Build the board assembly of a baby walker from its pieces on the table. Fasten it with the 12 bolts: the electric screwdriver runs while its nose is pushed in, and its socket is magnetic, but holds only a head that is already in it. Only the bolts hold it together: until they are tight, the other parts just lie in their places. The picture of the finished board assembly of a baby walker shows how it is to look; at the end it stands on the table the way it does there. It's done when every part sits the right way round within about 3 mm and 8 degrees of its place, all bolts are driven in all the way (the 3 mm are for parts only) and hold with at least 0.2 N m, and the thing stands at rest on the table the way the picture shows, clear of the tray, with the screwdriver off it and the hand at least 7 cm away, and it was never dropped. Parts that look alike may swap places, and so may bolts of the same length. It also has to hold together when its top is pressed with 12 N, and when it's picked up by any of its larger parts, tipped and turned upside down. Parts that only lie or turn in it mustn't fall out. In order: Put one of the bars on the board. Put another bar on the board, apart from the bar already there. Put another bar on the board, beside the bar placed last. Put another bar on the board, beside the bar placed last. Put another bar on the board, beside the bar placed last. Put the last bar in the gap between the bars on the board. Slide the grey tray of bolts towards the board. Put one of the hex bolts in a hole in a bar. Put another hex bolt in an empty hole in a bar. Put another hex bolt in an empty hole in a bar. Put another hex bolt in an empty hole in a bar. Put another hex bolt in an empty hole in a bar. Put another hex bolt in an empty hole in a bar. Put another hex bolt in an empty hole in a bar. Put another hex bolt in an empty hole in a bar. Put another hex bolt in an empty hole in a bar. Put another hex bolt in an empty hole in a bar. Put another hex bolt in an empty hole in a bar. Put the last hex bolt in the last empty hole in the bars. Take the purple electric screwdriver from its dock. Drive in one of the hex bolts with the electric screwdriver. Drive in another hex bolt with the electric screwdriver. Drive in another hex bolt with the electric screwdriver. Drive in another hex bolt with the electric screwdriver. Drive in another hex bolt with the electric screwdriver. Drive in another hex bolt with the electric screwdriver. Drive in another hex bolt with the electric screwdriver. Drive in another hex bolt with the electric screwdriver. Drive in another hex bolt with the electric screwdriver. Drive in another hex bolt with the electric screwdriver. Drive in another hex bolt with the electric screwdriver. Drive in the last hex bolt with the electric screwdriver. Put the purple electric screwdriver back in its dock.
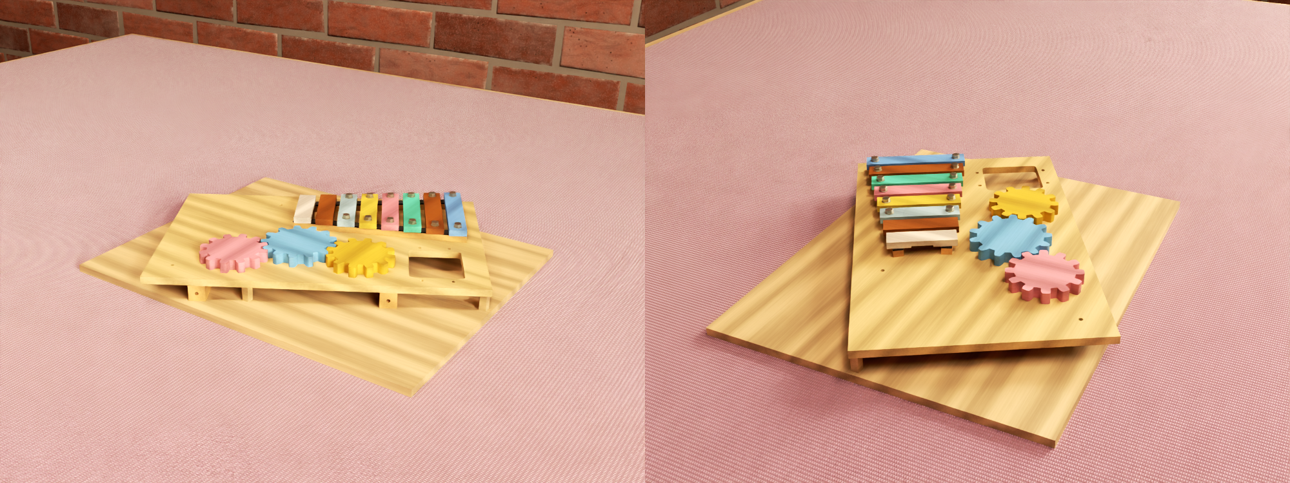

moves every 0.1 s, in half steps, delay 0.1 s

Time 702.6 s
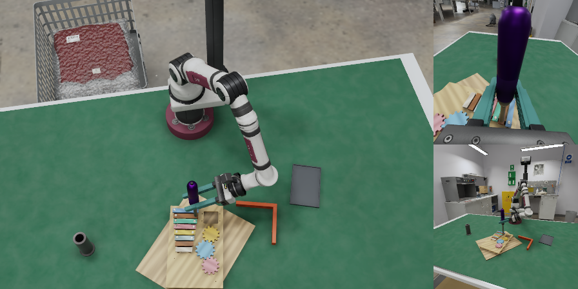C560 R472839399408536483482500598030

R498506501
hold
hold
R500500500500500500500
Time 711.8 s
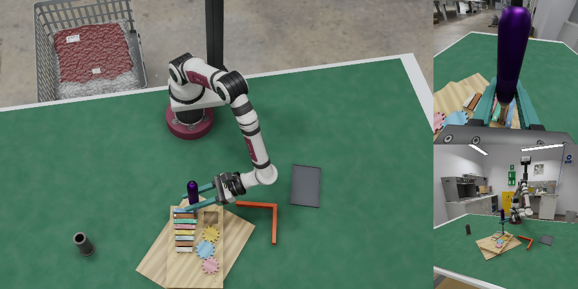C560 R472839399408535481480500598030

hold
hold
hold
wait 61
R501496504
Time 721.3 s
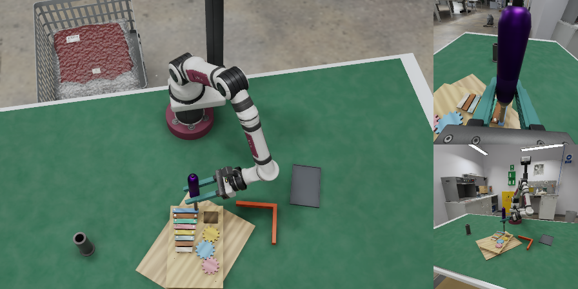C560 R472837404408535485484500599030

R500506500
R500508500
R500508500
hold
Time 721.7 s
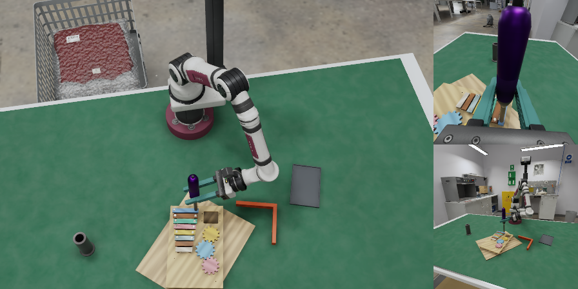C560 R472838404407535485484500599030

R500506500
hold
hold
R500504500
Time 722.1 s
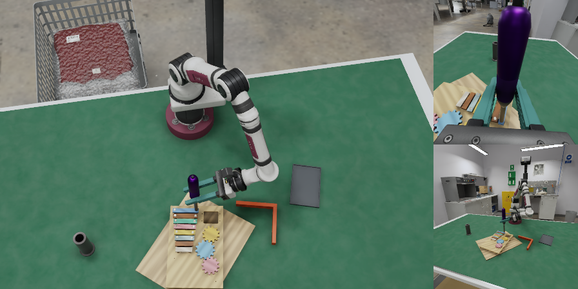C560 R472838404408535485484500599030

hold
hold
R500504500
hold
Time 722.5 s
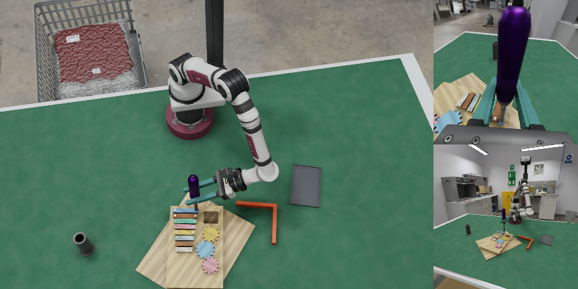C560 R472838404408535485484500599030

R500504500
hold
R500504500
hold
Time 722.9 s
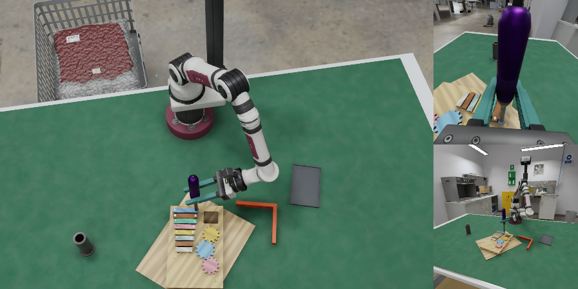C560 R472839404408535485484500599030

R500504500
hold
hold
R500504500
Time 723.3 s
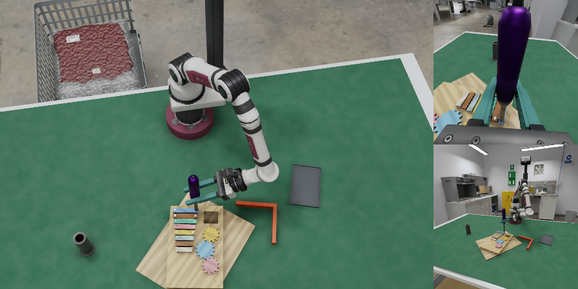C560 R472839404408535485484500599030

hold
hold
R500504500
hold
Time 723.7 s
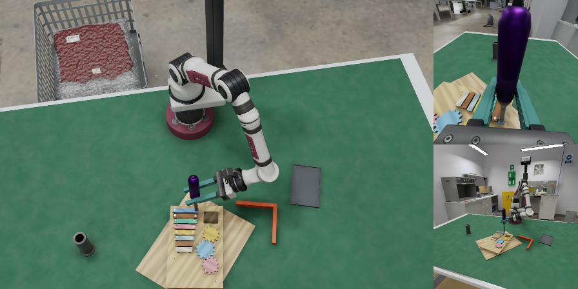C560 R472839404407535485484500599030

hold
R500504500
hold
hold
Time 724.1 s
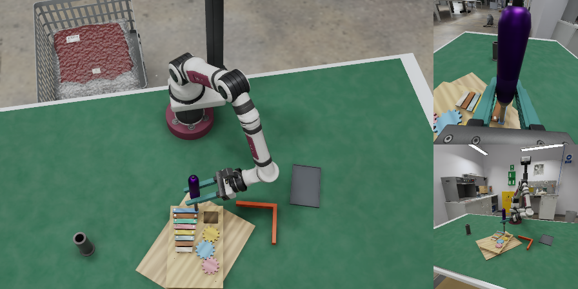C560 R472839404407535485484500599030

R500504500
hold
hold
R500504500
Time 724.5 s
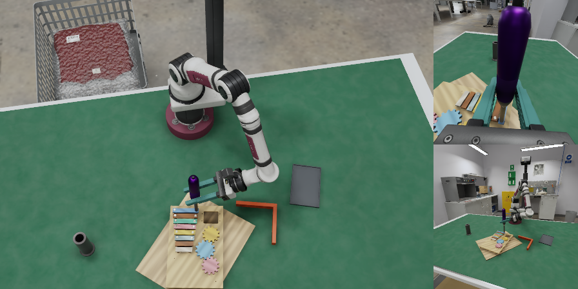C560 R472839404407535485484500599030

hold
hold
R500504500
hold
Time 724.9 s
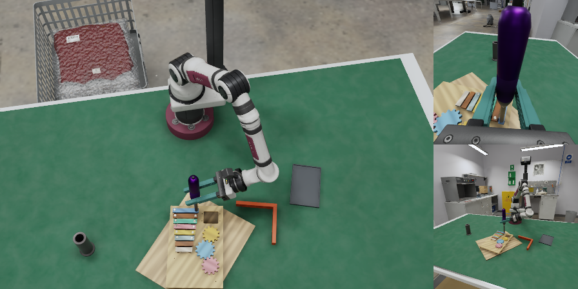C560 R472839404407535485484500599030

hold
R500504500
hold
hold
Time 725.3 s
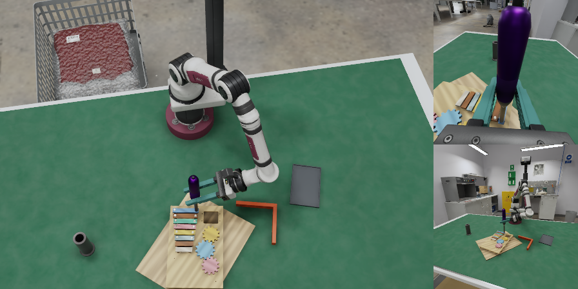C560 R472840404407535485484500599030

R499504498
hold
R500504500
hold
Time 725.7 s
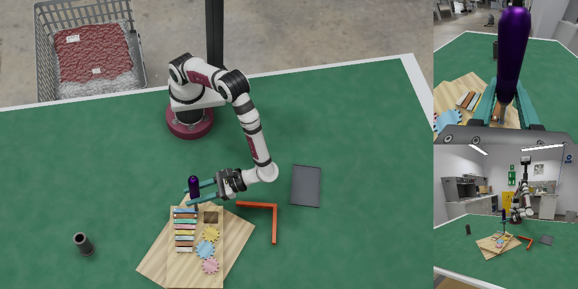C560 R472840404408535485484500599030

hold
R500504500
R500506500
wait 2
R500506500
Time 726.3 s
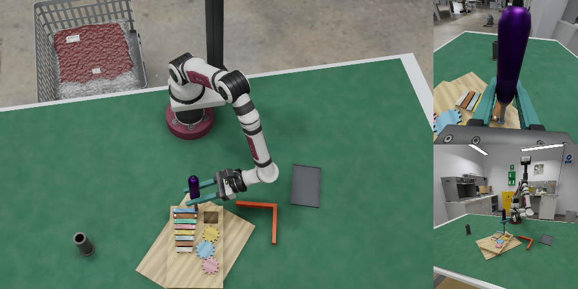C560 R472840404407535485484500599030

hold
R500500500
hold
hold
R500502500
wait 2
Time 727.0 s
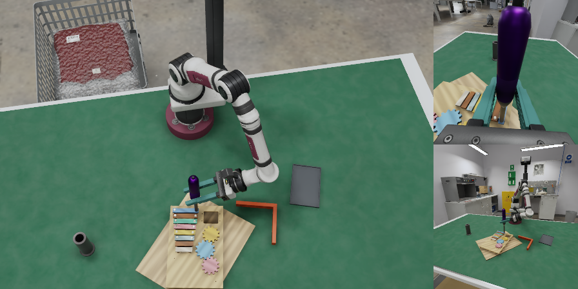C560 R472840404408535485484500599030

hold
hold
hold
R500502500500498500500
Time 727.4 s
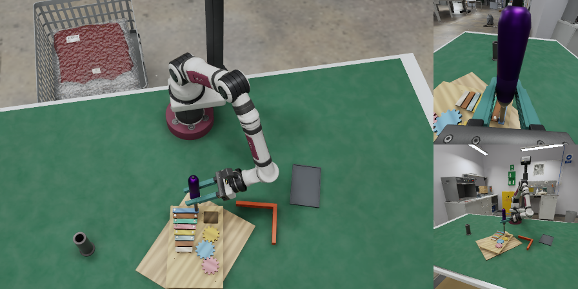C560 R472840404408535485484500599030

R502502499500494500500
R500502497500492500500
R499500498
R500498500
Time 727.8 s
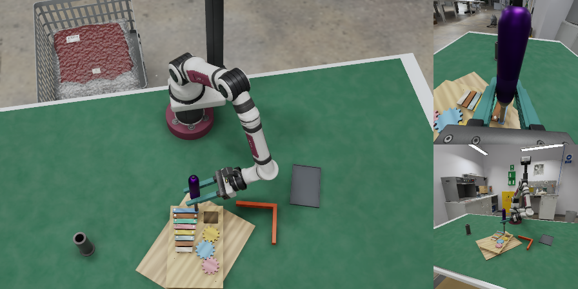C560 R472839404408535481480500598030

R500498500
R500496500
R500494500
R500492500
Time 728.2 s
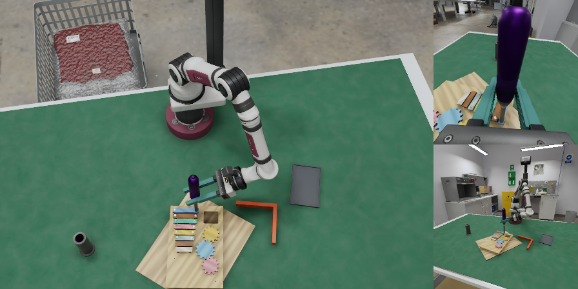C560 R472839404408535481480500598030

R500494500
hold
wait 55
R499496498
R496488491
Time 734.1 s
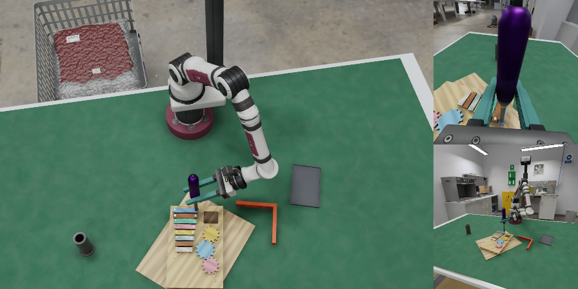C560 R472838404408535481480501598030

R487484479
R477490462500502500500
R466498448
R462500441500502500500
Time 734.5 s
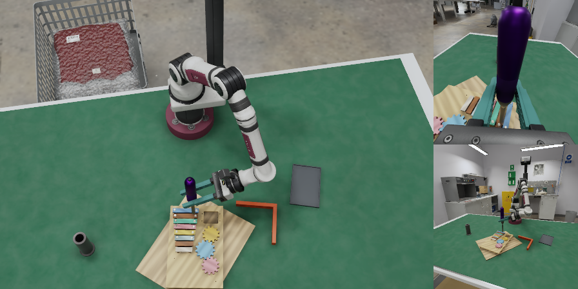C560 R469836399408535483481500598030

R463500440500502500500
R466500443
R469502451498500501500
R479504465
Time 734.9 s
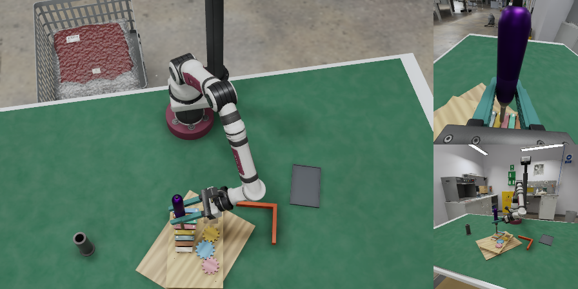C560 R461836387408536485484500599030

R490506480500500500500
R496504491
hold
hold
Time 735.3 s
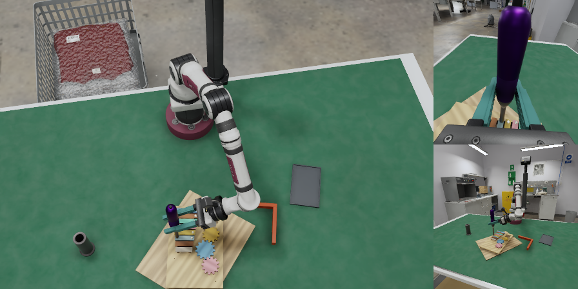C560 R458837382408535486485500599030

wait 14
R500500500
R500504500
R500506500
R500508500
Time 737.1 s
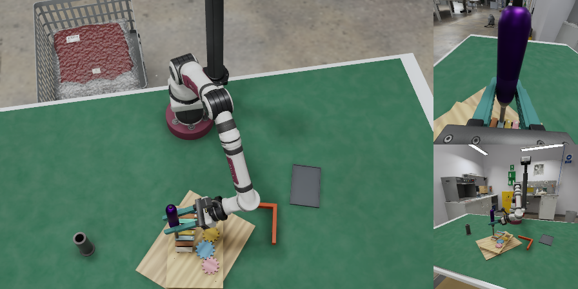C560 R458837382408535485484500599030

R500508500
R500508500
R498508501
hold
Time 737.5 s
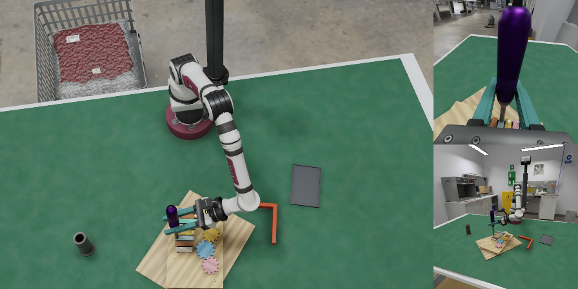C560 R458838382407535485484500599030

hold
R500504500
hold
R500506500
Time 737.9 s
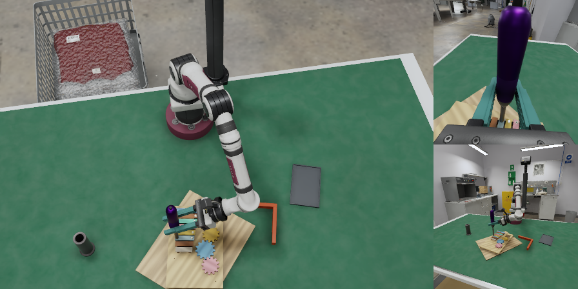C560 R458839382407535485484500599030

hold
R500506500
hold
hold
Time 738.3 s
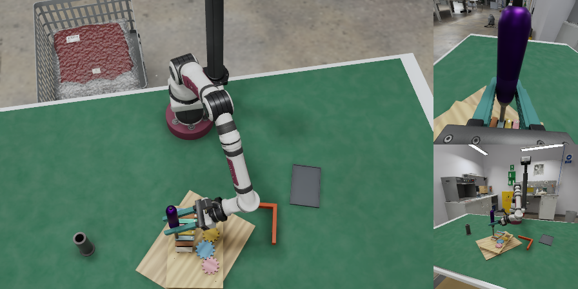C560 R458839381407535485484500599030

hold
hold
R500506500
hold
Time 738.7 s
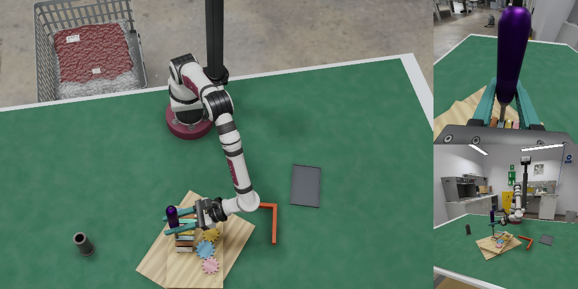C560 R458839381407535485484500599030

hold
hold
R500506500
hold
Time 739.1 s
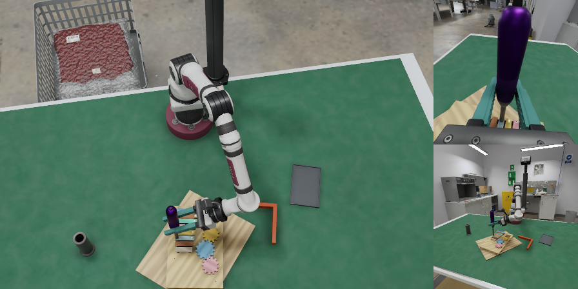C560 R458839381407535485484499599030

hold
hold
hold
R498506501
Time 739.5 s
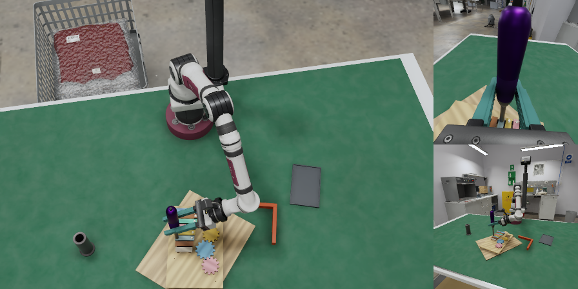C560 R458839381407535486484499599030

hold
hold
hold
hold
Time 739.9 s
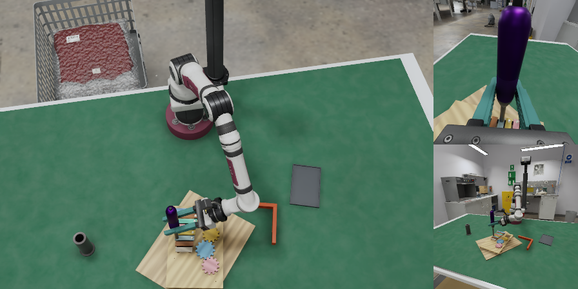C560 R458839382408535485484500599030

R500506500
hold
hold
hold
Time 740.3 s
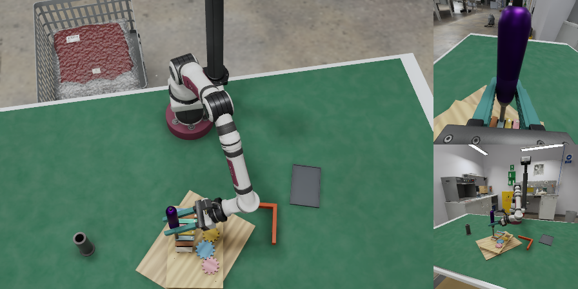C560 R458840381408535485484499599030

hold
hold
hold
R500506500
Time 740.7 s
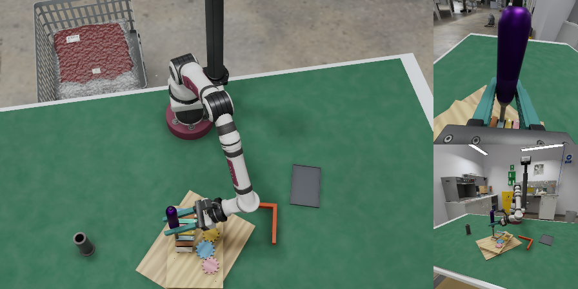C560 R458840381408535485484500599030

hold
hold
hold
hold
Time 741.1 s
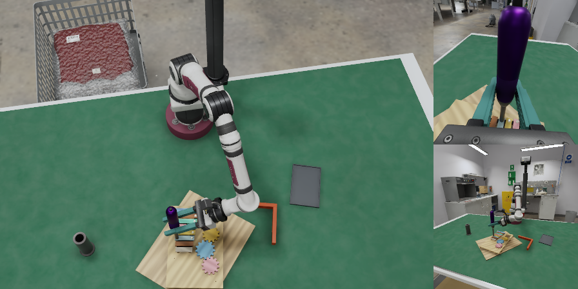C560 R458840381408535485483500599030

R498506501
hold
hold
R500506500
